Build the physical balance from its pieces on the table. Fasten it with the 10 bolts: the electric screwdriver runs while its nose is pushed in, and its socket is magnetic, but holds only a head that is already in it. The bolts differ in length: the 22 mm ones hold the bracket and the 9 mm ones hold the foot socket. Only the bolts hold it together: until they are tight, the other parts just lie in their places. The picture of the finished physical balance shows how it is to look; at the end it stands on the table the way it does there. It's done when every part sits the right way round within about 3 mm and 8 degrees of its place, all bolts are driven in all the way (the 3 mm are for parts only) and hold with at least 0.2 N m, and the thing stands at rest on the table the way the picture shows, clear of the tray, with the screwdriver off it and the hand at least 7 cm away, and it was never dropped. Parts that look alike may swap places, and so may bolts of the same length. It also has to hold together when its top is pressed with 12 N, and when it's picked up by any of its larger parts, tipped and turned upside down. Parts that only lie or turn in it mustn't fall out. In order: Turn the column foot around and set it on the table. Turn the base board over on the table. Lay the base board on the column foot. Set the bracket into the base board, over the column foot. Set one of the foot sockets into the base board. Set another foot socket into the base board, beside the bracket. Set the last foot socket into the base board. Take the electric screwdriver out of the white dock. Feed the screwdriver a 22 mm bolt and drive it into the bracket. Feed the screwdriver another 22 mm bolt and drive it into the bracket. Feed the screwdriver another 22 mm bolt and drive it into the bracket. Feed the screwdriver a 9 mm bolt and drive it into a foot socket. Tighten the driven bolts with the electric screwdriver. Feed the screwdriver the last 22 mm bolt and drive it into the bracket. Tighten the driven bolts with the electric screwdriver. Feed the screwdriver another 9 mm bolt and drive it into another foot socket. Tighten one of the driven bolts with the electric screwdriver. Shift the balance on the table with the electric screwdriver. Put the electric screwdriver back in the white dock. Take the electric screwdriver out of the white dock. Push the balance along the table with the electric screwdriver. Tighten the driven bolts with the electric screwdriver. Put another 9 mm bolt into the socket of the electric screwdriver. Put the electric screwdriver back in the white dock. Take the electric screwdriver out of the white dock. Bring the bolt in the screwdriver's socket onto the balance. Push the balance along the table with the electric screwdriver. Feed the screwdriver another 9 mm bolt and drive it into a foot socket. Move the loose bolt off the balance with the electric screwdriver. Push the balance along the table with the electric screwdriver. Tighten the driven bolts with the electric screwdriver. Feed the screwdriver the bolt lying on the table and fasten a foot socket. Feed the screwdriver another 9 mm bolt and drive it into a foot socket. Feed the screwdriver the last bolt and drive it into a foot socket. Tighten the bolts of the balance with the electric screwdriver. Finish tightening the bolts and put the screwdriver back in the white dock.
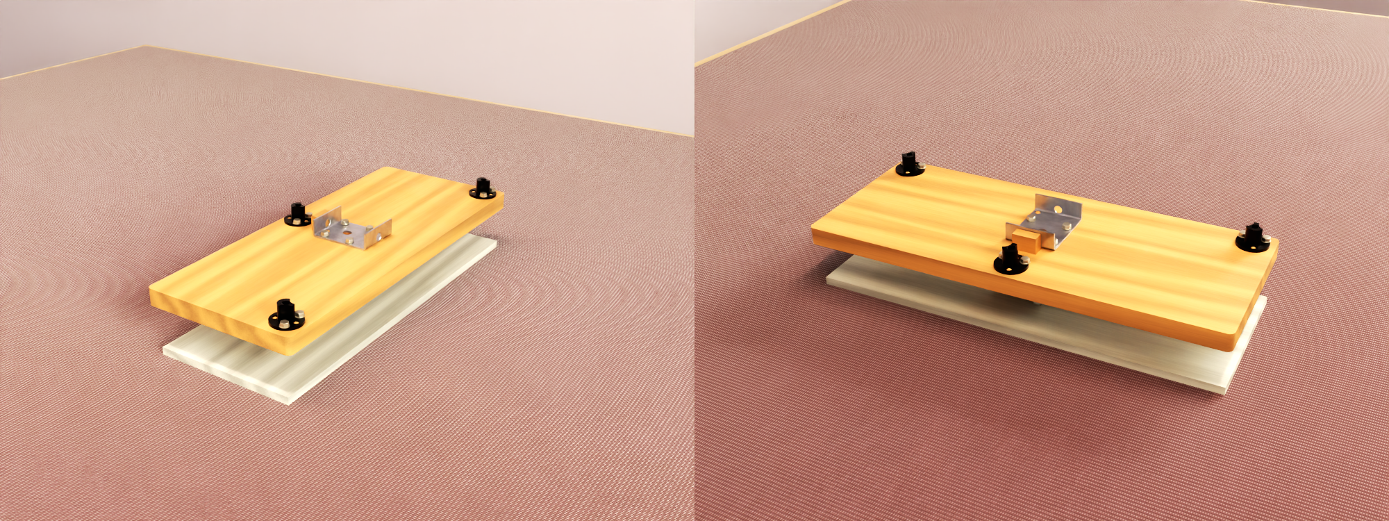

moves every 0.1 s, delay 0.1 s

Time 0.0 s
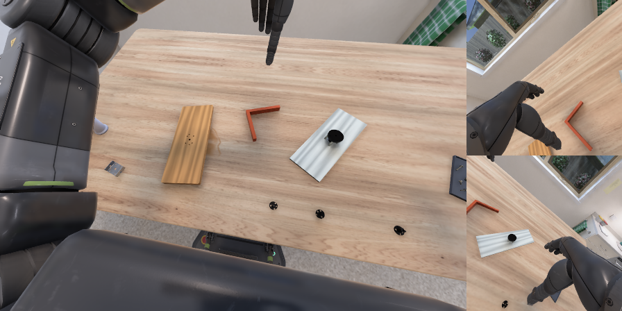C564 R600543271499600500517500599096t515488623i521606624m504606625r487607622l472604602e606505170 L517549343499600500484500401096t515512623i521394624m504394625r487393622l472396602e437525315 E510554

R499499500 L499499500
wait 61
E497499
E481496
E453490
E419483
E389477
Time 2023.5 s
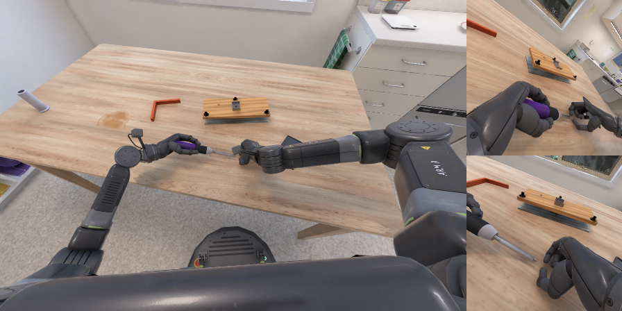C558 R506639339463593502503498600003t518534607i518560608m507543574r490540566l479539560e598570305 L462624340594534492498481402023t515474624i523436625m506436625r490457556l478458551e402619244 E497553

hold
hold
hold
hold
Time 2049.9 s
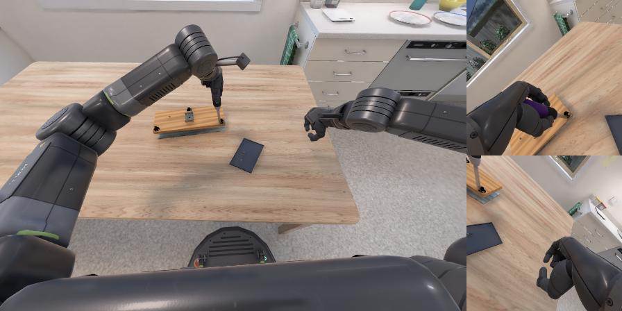C558 R562606339499600500493500600002t518534607i518560608m507543574r490540566l479539560e628546270 L483592370500600503495503400020t517471623i523437625m505434625r490456556l478458551e416567306 E497553

L500502498t500476491i498511496
L500499498t500477492
L499497498t500478493m501514495
Li498510497
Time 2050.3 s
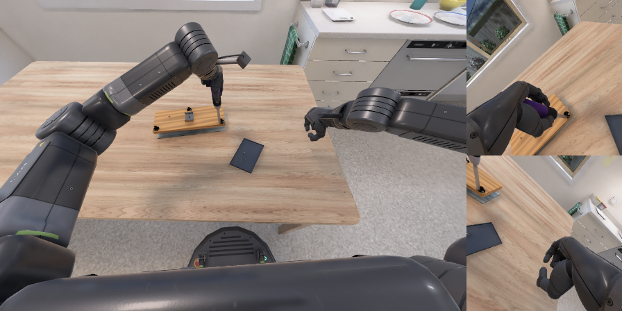C558 R565601336499600500494500600002t518534607i518560608m507543574r490540566l479539560e631541265 L486586367500600502494502400021t518471623i523437625m505434625r490457556l478458551e419562303 E497553

Lt500479493
hold
hold
hold
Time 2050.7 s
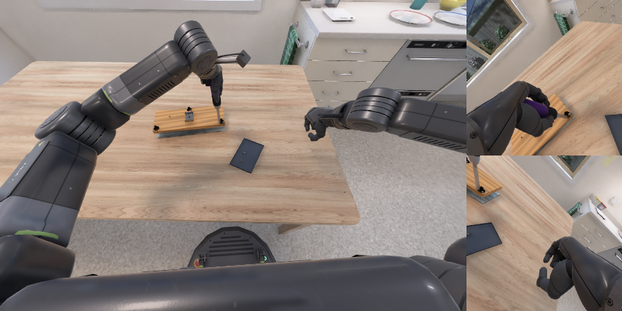C558 R565601335499600500494500600002t518534607i518560608m507543574r490540566l479539560e631541265 L486586367500600502494502400021t518471623i523437625m506434625r490457556l478458551e419561303 E497553

hold
hold
hold
hold
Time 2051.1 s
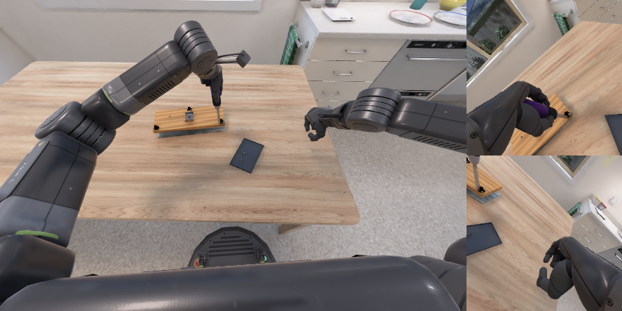C558 R565601335499600500494500600002t518534607i518560608m507543574r490540566l479539560e631541265 L486586367499600502494502400021t518471623i523437625m506434625r490457556l478458551e419561303 E497553

hold
hold
Li499510497
hold
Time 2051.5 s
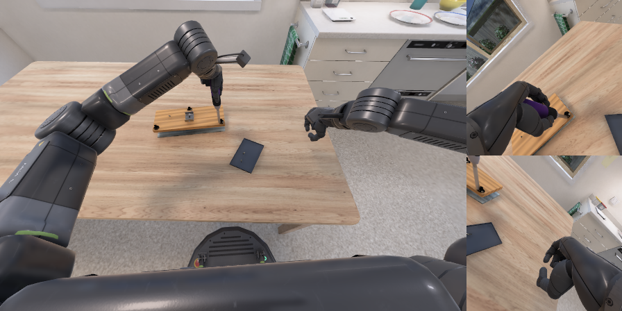C558 R565601335499600500494500600002t518534607i518560608m507543574r490540566l479539560e631541265 L486586367499600502494502400021t518471623i524437625m506434625r490457556l478458551e419561303 E497553

hold
hold
hold
hold
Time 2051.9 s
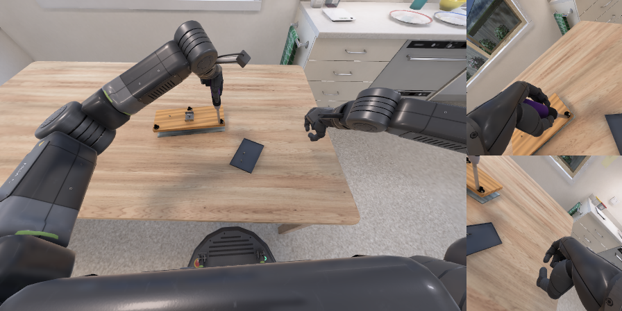C558 R565601335499600500494500600002t518534607i518560608m507543574r490540566l479539560e631541265 L486586367499600502494502400021t518471623i524437625m506434625r490457556l478458551e419561303 E497553

hold
Lt499483495i498508498m500512496
Lt500493498i499503499m500505498
L500500499t500501500i500499500m500499500
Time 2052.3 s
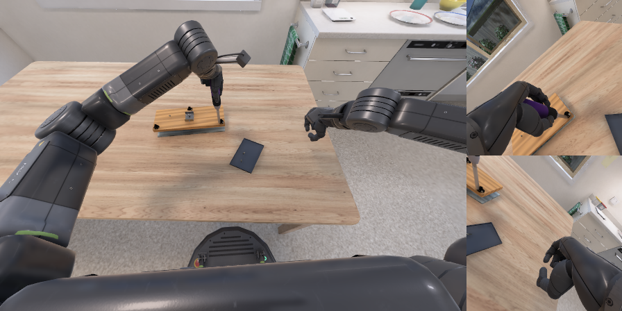C558 R565601335499600500494500600002t518534607i518560608m507543574r490540566l479539560e631541265 L486586367499600502494501400021t518472623i524437625m506433625r490457556l478458551e419561303 E497553

L501499504495500503500t500501500i500499500
L501497511491500506500t500501500i500498500m500499500
L501498511492500505500t500502500i500498500m500498500
Lt499503500i500497500m500497500
